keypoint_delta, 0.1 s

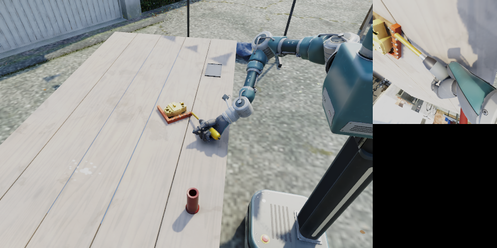R 35 720 722, -94 -9 -34, -9 100 -1, 0, tips 14 46 122, 17 54 124, 6 42 75, -10 40 72, -22 38 69. Base. Camera 1538, 0 69 73, 100 1 0

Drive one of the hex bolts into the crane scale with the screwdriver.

R502490498499515496502524498t506526485i506471484m500500497r500501495l501502490 B500500500
